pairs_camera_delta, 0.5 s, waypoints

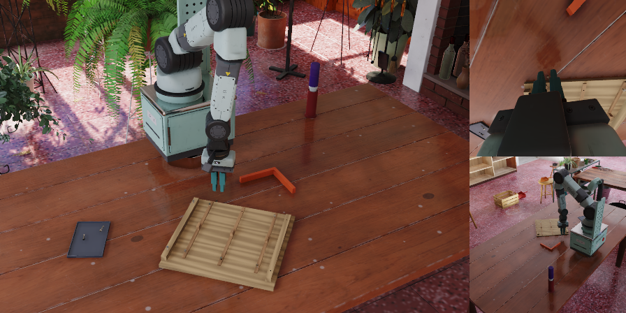R -49 90 1759, -1 81 59, 99 9 -11, 13. Camera 1068, 2 -84 -54

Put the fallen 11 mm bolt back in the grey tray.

position x=-6 y=-1 z=+7 rotation rx=+0.0 ry=-4.4 rz=-2.8
